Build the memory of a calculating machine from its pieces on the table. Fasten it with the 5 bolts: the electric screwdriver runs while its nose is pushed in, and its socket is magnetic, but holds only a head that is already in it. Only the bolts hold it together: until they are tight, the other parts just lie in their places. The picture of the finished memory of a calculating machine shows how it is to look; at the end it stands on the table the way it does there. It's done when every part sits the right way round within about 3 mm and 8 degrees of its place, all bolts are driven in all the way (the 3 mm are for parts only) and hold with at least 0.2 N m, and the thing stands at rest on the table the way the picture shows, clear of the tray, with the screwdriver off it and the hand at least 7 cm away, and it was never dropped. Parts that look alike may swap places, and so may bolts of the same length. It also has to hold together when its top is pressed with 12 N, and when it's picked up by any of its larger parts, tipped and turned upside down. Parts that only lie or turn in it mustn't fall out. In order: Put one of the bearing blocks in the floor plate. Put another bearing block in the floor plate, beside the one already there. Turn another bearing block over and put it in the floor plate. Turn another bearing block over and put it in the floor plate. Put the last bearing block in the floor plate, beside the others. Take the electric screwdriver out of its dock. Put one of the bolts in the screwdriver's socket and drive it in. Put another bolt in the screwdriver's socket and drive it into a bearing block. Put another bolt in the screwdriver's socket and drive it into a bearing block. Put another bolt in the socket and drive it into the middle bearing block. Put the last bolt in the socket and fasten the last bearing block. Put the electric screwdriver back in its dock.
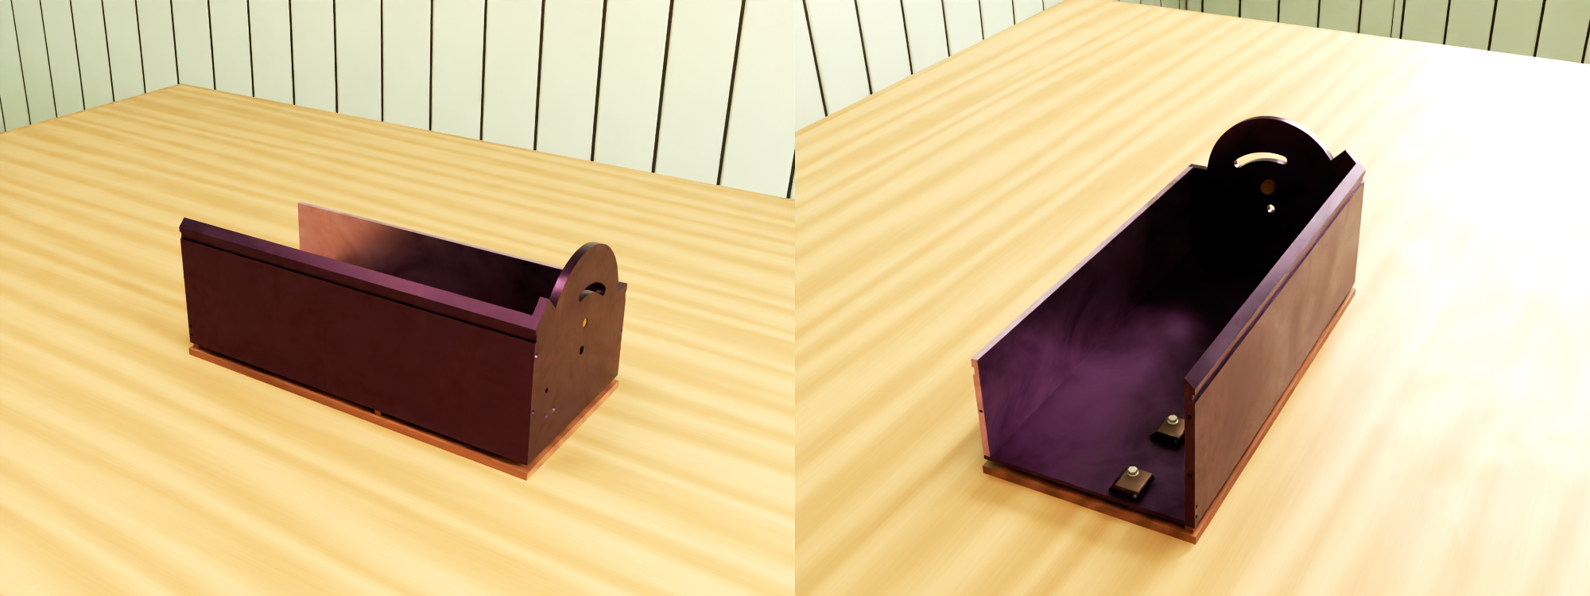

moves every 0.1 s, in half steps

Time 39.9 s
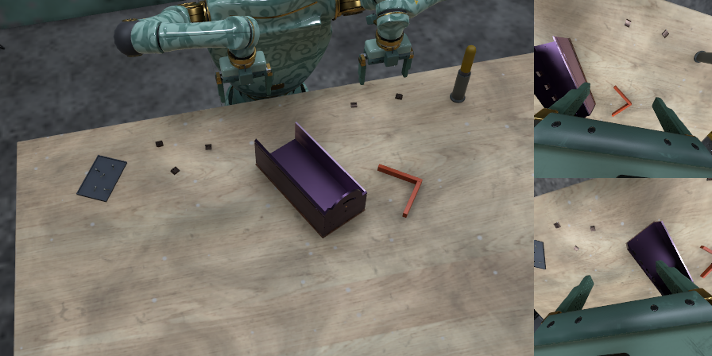C554 R475831553501600499598499520110e405791569 L568837572501600500598499521110e614796626

R499498502 L499498502
hold
hold
hold
R500500500
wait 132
L500500500
hold
R499500502
L499500502
Re499490502 Le502490501
R500500500
Re499486502 L501500503e501484503
Re497486501
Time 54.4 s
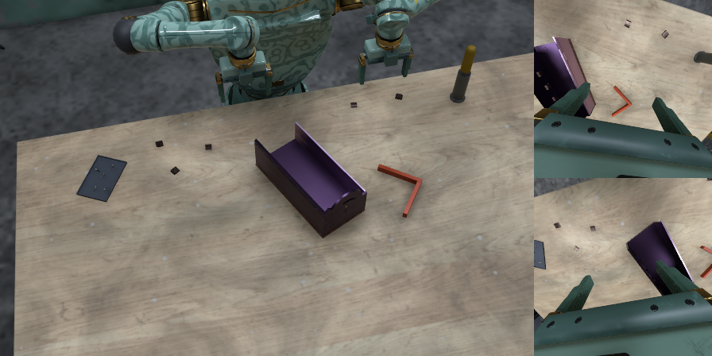C554 R474831554500600500598500520110e405790569 L568838572501600500598499521110e614794627

R500500500e498480504
Re498482504
Re498482504 Le502484501
Re498480504 Le501480503
Re498478504 Le499478502
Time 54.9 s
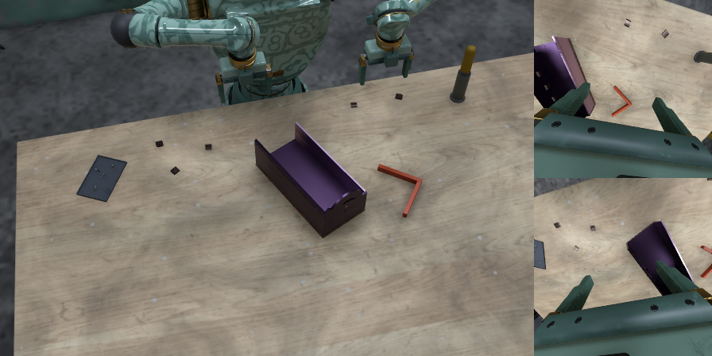C554 R475831553500600500598500520110e405784570 L568838572501600500598499521110e614788627

Re500478504 L499500502e499476502
Re499476506 Le498476504
Re500476504 Le498476504
Re500478504 Le498476504
Re500476504 Le498474504
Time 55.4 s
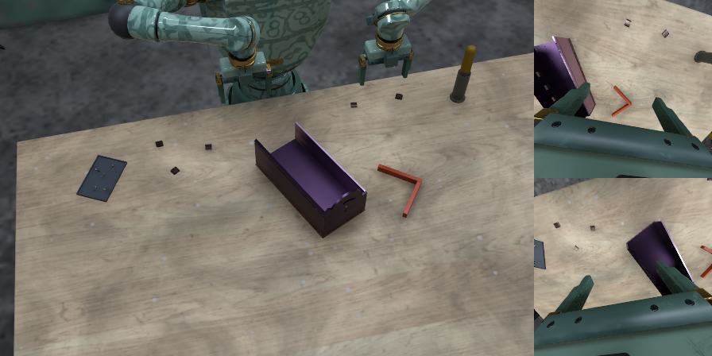C554 R475832553500600500598500520110e404778572 L568838572501600500598499520110e614782628

Re500476504 Le499476502
Re500478504 Le499478502
Re501480503 Le497478501
R501498503e501480503 L499498502
hold
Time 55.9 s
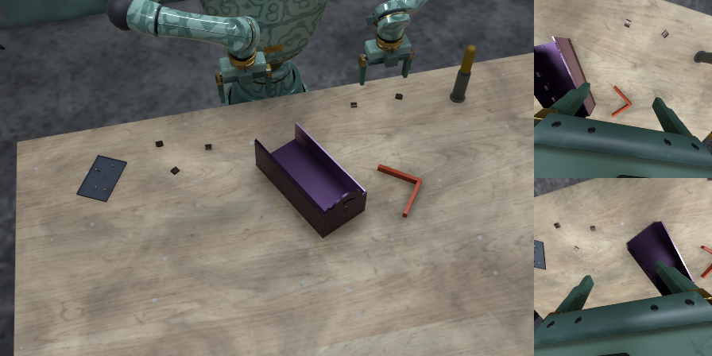C554 R475831553500600500598500520110e405772573 L568838572501600500598499520110e613775628

Re501484503 Le497486501
L500498500
R500494500e501482503 Le497482501
hold
L500494500
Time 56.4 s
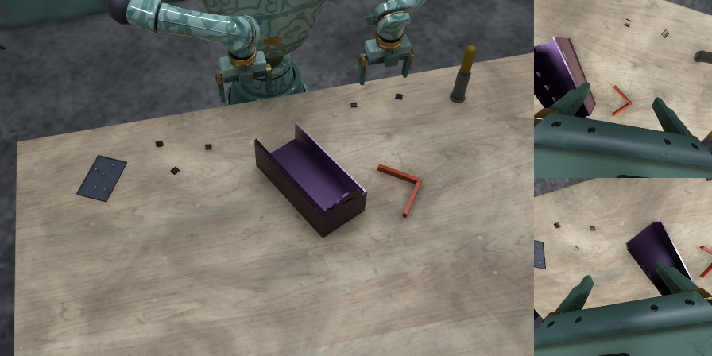C554 R475831554501600499598499520110e405769573 L568837572501600500598499520110e612772628

Re499494502
hold
hold
R499498502
hold
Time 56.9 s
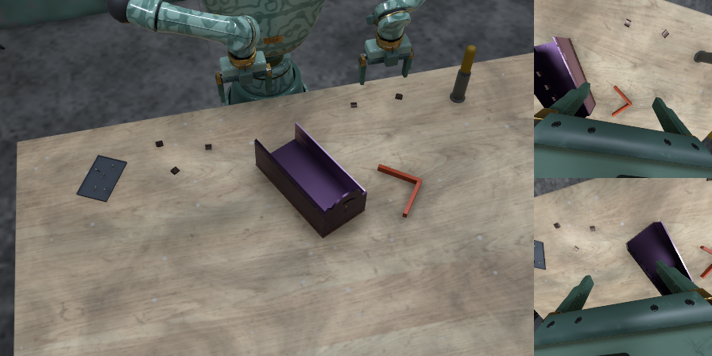C554 R475831554501600500598499520110e405768573 L568838572501600500598499520110e612772628

hold
hold
hold
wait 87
R499500502500502500500
R496504495500512500500
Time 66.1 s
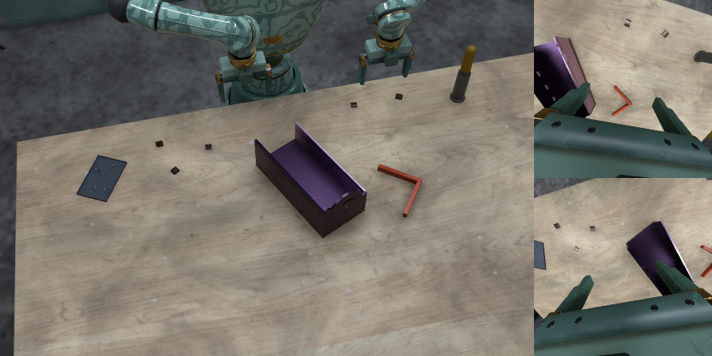C554 R475831554501600500598499520110e405768573 L568837572501600500598499520110e612772628

R490510488500524500494
R482516479500542500500
R476524472500556500495
R474530468500564500500
R475530467500568500495
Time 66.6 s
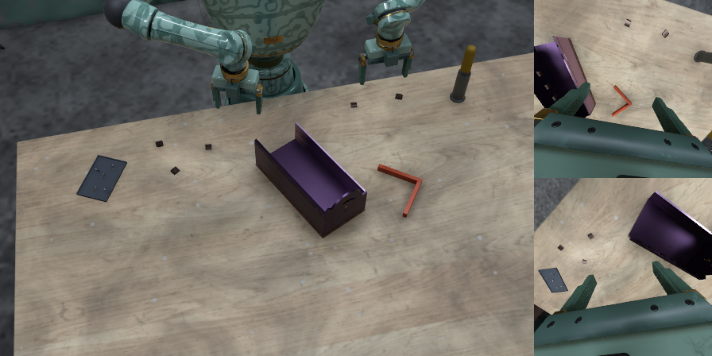C554 R470836547500600500598499479099e403772573 L568837572501600500598499520110e612772628

R473530466499570502500
R473528466497570501495
R470530466498570499500
R470530466500568500496
R471532469500568500500 L499500502
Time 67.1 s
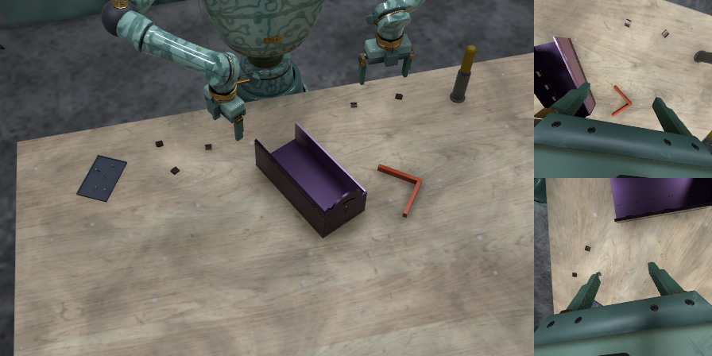C554 R462846537500600500560500420085e400779573 L568837572501600500598499520110e612772628

R472532472498570499495
R470532475497570501500
R469530477499568502495
R467530481500568500500
R468530483500570500495
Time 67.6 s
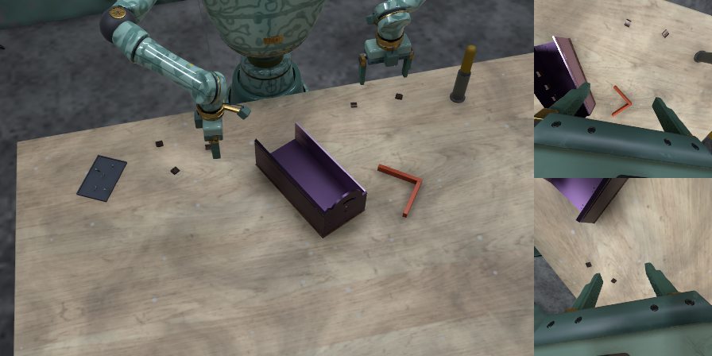C554 R454854530500600500500500400070e397786574 L568838572501600500598499520110e612772628

R467530490498570499500
R465530493498570499496
R464530499499568502500
R465530502499568502495
R467532508500570500500
